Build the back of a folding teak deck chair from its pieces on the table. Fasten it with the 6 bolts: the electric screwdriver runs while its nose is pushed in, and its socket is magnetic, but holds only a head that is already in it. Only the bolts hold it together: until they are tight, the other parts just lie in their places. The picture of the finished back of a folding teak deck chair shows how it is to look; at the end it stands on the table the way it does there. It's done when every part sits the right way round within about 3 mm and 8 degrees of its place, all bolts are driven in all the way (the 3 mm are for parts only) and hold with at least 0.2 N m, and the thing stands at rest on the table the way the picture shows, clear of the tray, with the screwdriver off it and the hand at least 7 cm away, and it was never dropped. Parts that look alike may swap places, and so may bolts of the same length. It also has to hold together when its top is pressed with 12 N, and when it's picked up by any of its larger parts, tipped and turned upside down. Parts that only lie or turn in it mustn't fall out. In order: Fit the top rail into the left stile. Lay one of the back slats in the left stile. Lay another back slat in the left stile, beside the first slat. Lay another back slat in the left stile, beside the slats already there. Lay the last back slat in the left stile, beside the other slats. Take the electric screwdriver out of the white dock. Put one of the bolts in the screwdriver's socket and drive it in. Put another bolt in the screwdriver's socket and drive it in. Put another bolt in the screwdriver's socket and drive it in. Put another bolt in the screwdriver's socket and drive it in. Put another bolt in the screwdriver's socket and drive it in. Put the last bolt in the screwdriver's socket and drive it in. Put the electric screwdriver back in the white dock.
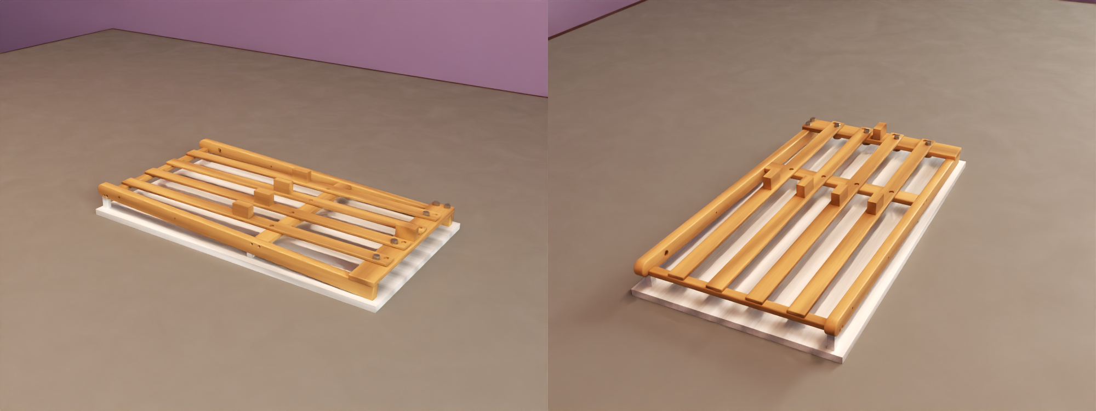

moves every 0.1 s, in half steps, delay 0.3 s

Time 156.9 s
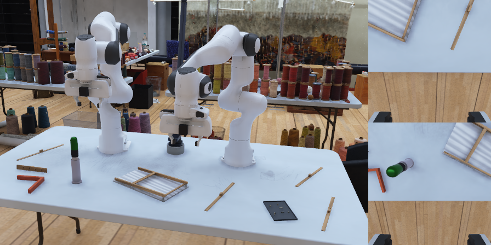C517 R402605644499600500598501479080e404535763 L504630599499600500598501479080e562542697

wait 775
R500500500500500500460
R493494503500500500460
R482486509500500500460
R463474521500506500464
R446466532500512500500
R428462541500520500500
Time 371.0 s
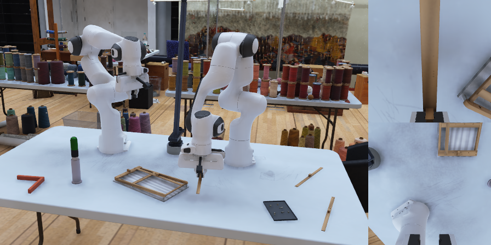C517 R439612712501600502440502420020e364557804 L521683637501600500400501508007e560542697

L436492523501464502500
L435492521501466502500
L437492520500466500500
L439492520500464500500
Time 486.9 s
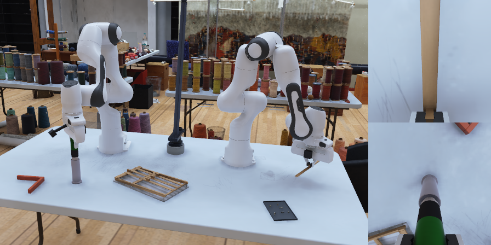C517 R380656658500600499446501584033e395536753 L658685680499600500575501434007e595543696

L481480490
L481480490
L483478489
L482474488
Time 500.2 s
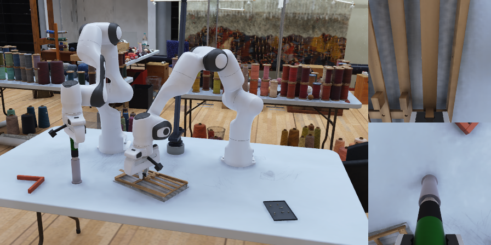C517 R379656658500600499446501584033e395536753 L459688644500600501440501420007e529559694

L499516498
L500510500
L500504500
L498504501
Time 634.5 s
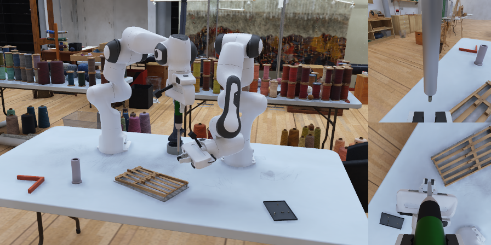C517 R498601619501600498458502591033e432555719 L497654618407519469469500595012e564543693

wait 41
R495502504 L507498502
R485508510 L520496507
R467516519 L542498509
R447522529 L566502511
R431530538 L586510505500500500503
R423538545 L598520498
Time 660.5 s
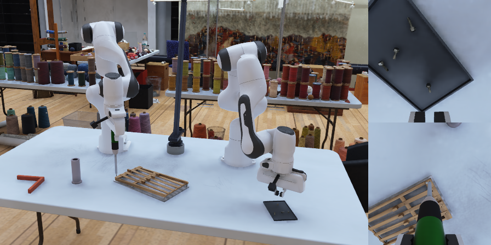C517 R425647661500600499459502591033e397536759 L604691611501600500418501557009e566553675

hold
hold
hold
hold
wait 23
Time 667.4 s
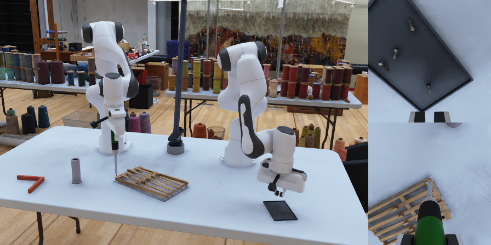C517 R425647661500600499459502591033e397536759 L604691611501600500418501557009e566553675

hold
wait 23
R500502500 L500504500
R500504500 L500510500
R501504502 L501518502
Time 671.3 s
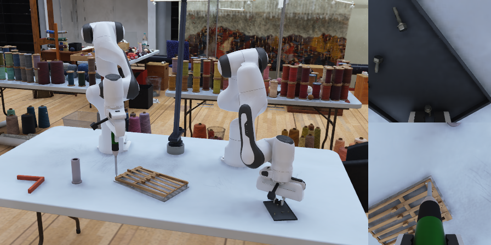C517 R426649661500600499459501591033e397536758 L605700611501600500418501557009e566559668

L500502500500500500491
hold
hold
hold
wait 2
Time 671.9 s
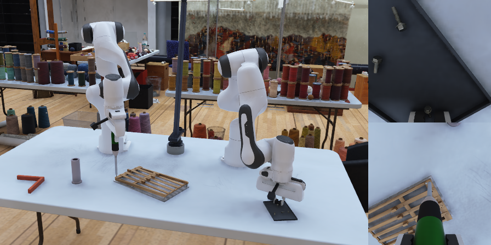C517 R426649661500600499459501591033e397536758 L604701611501600500418501557003e566559668

hold
hold
hold
hold
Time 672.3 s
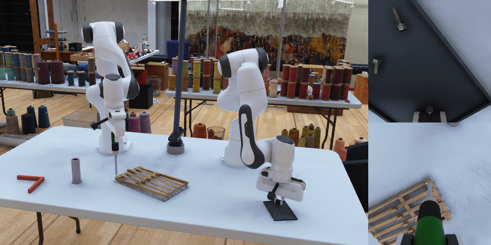C517 R426649661500600499459501591033e397536758 L604701611501600500418501557002e566559668

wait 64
L500494500
R497502499 L498480501
L484464502498502501500
R497502499 L456454502498502505500
R499498496 L432452503496506512500
L420456503494512522500
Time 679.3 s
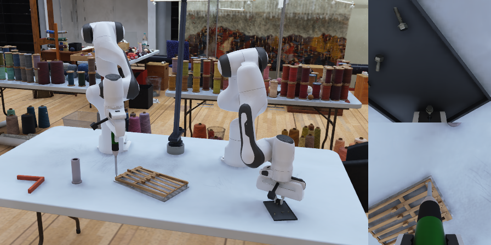C517 R426649661500600499459501591033e397536758 L604699611501600500418501557002e566558669

L416464505490514530500
R499498498 L414468506489516532500
L414468506487516533500
R499498498 L417470507485516534500
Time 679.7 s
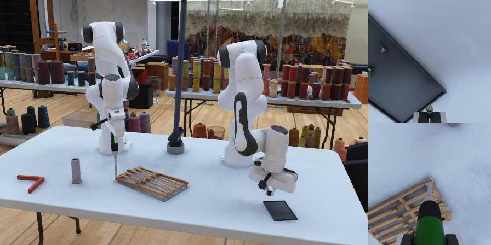C517 R425649660501600499459501591033e398536757 L592689611492600496421496561002e567550679

L419472506483514534500
R499500498 L418472504483514533500
L418470504483516533500
R501500502 L419470506483516533500
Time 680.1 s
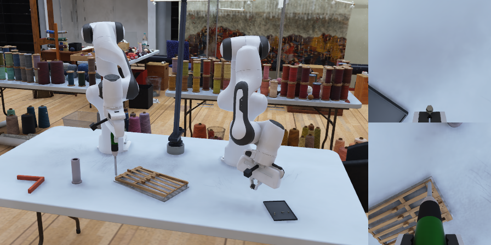C517 R425649660501600499459501591033e398536757 L574683613470595489430486570002e571545687

L417468507481514533500
R503498503 L416468505480512531500
R503498501498500501500 L415468503480512531500
L415470503478512532500
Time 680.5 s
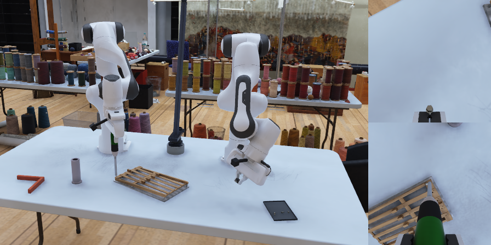C517 R425649660501600499459501591033e398536757 L557677614448584482443481580002e572543692

L415470503478512532500
R500498500 L415468503477510530500
L416466505476508531500
L418466504476508531500
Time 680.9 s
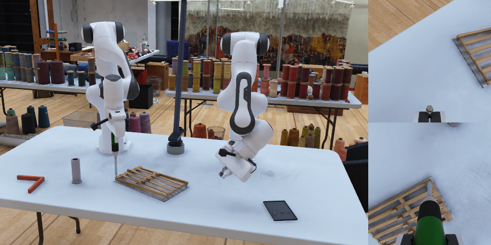C517 R426649661500600498459501591033e398536758 L540670615430567476454482587002e571541694

L418468504476508531500
L419468506476506531500
L419468508475504529500
L417468507480504525500
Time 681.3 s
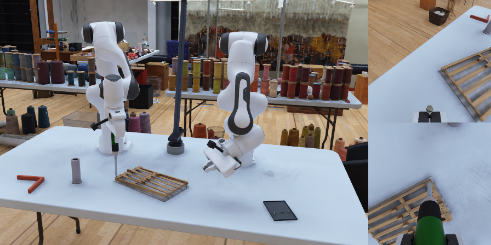C517 R426649661500600498459502591033e398536758 L522663616416546472463489592002e569541695

L422470505486504518500
L441478504491502510500
L467486502
L487494501
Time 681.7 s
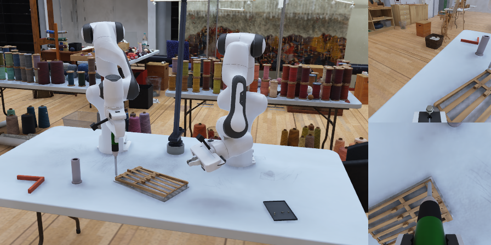C517 R425649661500600498459502591033e398536758 L505656617408524469468498595002e566543693

hold
hold
L500502500
hold
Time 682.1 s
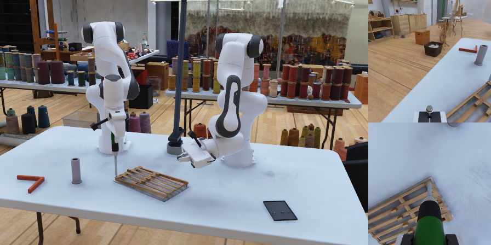C517 R425649661500600498459502591033e398536758 L497653618407519469469500595002e564543693

hold
hold
hold
hold
hold
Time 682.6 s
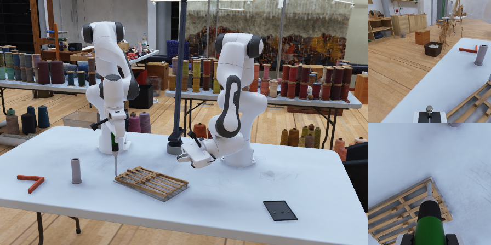C517 R425649661500600498459502591033e398536758 L497653618407519469469500595002e564543693

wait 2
R500502500
R500504500
R498506501
R500506500
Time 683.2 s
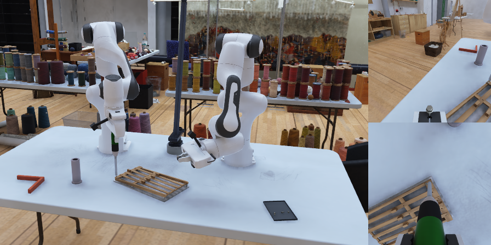C517 R426649661500600498459502591033e398536758 L497653618407519469469500595002e564543693

R500508500
R500512500
hold
R501510502
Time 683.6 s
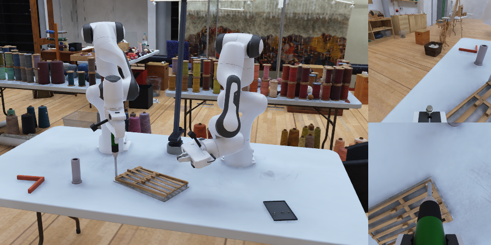C517 R425650661500600499459501591033e398536757 L497653618407519469469500595002e564543693

hold
hold
R500508500
hold
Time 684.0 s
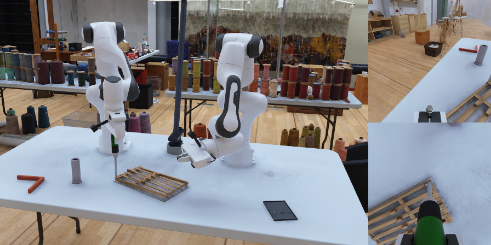C517 R425651661500600498459501591033e398536756 L497653618407519469469500595002e564543693

hold
hold
hold
hold
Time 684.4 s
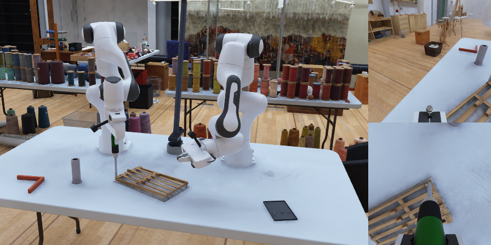C517 R426651661500600499459501591033e398536756 L497653618407519469469500595002e564543693

hold
hold
R499510503
hold
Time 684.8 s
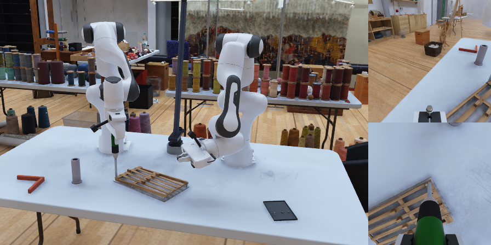C517 R426651661500600499459501591033e398536756 L497653618407519469469500595002e564543693

hold
R500508500
hold
hold
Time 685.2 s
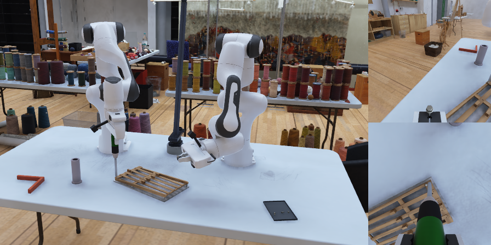C517 R425652661500600498458502591033e398536756 L497653618407519469469500595002e564543693

hold
R499508503
hold
R501508502
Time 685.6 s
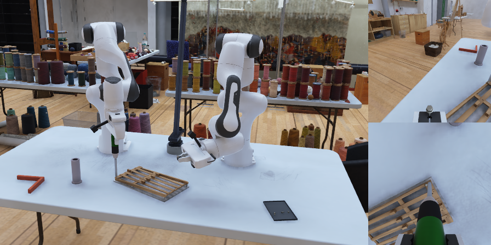C517 R425652661500600499459501591033e399536756 L497653618407519469469500595002e564543693

hold
hold
hold
hold
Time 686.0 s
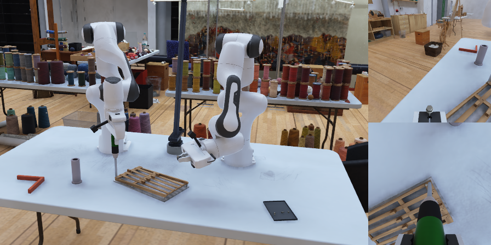C517 R425652661500600499459501591033e399536756 L497653618407519469469500595002e564543693

hold
hold
hold
R499508503
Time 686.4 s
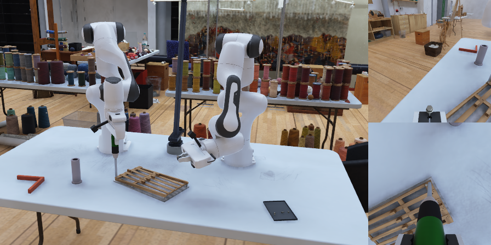C517 R426652661500600499459501591033e399536756 L497653618407519469469500595002e564543693

hold
hold
R500508500
hold
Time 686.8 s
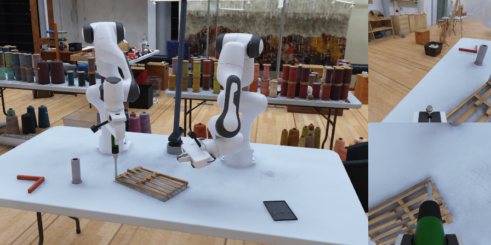C517 R425652661500600498458502591033e399536756 L497653618407519469469500595002e564543693

hold
hold
hold
hold
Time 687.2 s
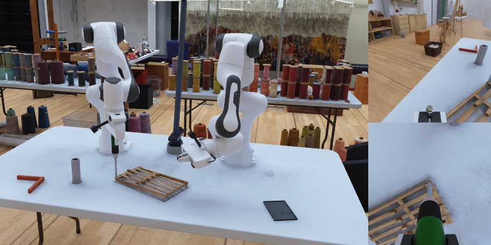C517 R425652661500600499459501591033e399536756 L497653618407519469469500595002e564543693

R499508503
hold
hold
hold
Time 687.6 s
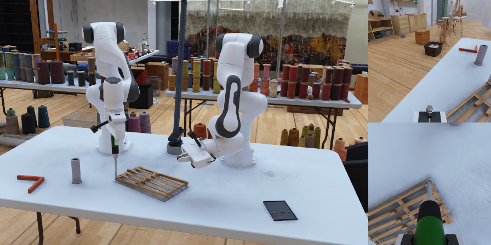C517 R425652661500600499458501591033e399536756 L497653618407519469469500595002e564543693

R501508502
hold
hold
R501508502
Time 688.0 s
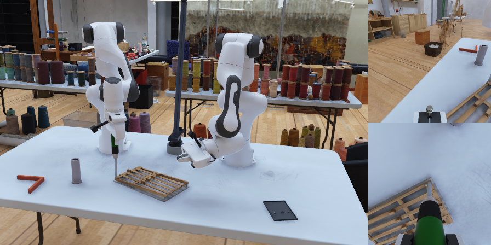C517 R425652661500600498458502591033e399536756 L497653618407519469469500595002e564543693

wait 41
R500504500
R498500501
R500498500
R504498500
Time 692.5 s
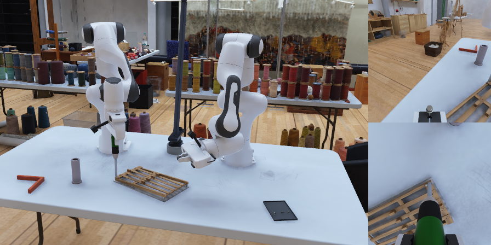C517 R426652661500600498459501591033e399536756 L497653618407519469469500595002e564543693

R516500498501500508500
R528500495501500514500
R539502495502500521500
R545504495502500523500
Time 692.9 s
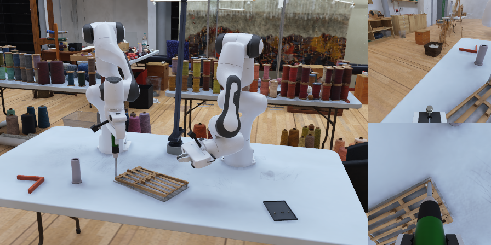C517 R426651661499600499459501591033e399536756 L497653618407519469469500595002e564543693

R550506496503498525500
R552508495505498524500
R549510494505498524500
R545510493503500525500
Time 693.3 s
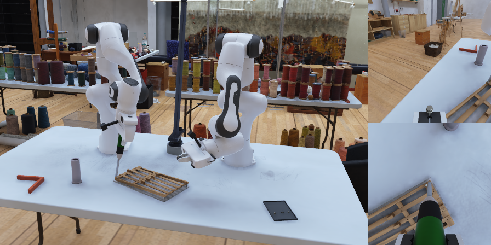C517 R434652660481598501460491591033e404536751 L496653618407519469469500595002e564543693

R535510495502500521500
R526508494502498516500
R512502497
R506494498501500504500
